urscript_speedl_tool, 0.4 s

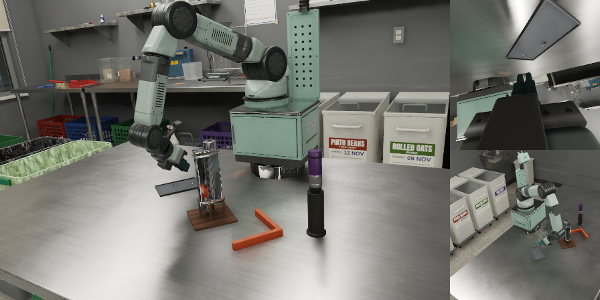R -171 395 1136, 33 68 66, -86 -7 50, 6. Camera 480, -3 29 96, 100 9 0

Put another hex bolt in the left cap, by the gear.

speedl(in_tool([-0.133, -0.034, -0.171, -0.09, 0.21, 0.39]), a=5)
rq_move(255)
